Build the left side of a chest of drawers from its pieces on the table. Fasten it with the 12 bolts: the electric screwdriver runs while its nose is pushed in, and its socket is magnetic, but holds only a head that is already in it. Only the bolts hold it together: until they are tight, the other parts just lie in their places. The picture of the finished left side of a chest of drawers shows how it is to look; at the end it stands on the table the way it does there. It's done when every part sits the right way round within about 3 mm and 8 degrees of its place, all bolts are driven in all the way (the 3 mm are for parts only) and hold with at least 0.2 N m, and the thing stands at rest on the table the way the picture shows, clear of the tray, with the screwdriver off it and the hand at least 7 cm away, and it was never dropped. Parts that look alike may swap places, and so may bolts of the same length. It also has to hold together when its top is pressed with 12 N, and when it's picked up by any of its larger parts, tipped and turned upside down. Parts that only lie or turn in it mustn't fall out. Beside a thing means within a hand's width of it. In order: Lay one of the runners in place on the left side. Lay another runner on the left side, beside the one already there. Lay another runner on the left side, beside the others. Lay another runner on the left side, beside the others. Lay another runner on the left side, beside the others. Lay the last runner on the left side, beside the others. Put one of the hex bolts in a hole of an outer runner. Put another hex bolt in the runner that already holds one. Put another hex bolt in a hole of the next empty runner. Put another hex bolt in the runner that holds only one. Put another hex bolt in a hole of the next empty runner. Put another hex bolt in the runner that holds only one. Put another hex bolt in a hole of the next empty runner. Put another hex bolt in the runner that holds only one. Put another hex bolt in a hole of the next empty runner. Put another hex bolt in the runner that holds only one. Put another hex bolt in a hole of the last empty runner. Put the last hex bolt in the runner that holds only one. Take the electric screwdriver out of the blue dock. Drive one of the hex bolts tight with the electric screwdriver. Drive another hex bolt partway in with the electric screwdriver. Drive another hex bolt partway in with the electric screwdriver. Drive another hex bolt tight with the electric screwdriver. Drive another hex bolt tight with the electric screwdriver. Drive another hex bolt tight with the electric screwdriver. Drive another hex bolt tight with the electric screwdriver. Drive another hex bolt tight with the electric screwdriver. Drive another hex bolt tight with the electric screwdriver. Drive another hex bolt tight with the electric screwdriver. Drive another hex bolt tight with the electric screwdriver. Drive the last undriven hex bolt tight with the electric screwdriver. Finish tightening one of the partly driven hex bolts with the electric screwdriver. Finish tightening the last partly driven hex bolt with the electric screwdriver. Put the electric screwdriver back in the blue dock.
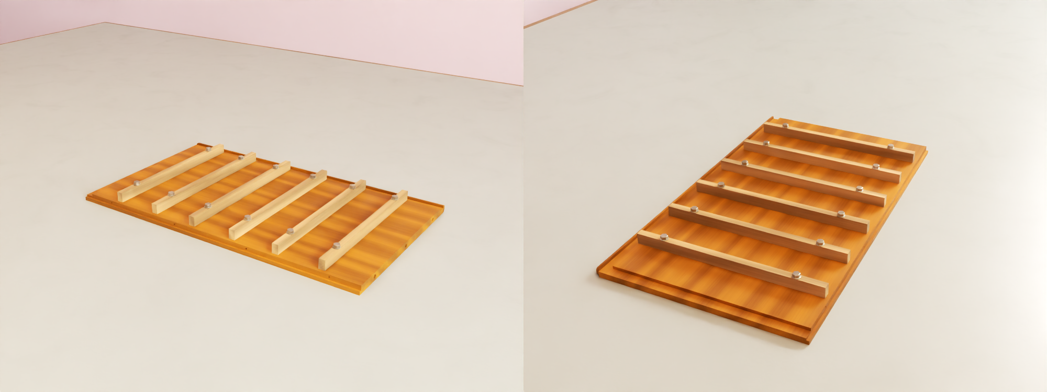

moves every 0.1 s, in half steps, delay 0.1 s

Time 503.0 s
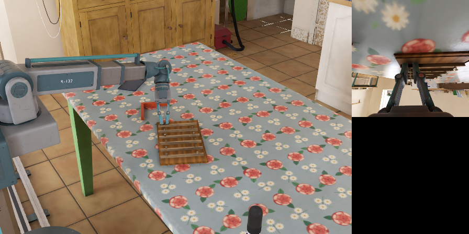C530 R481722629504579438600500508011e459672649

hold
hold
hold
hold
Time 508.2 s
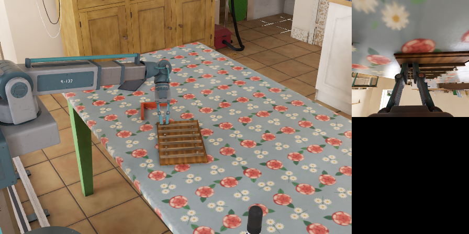C530 R481722629504579438600500508011e459672649

hold
hold
R500500500500500500540
R500490500500500500540
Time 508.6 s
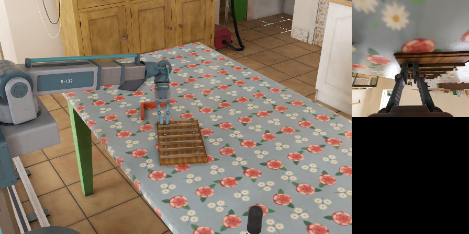C530 R481722629504579438600500508011e459672649

R500474500500500500540
R502456490500498500540
R507442476502498501536
R517438448505496503500
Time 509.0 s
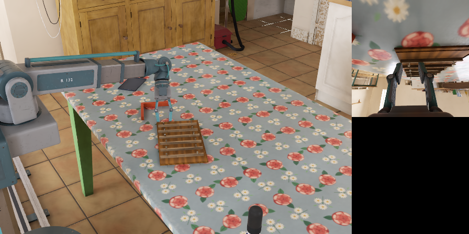C530 R481718628505579439600500508046e459669648

R527440424508494506500
R532448403510490507500
R536456390511490508500
R536462383511488508500
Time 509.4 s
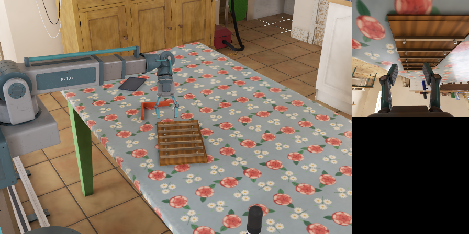C530 R486708616504582443599503512060e462659637

R539466378511488508500
R542470378510488507500
R543472376510488507500
R543474376510488507500
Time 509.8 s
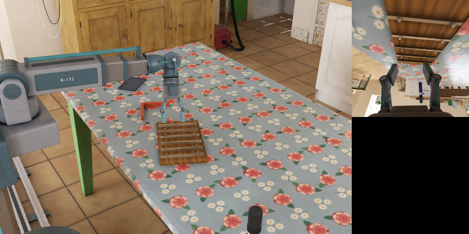C530 R492702596504586449598507519060e466652617

R544472375513488506500
R544468375513488506500
R541464375513488506500
R543464373511486505500
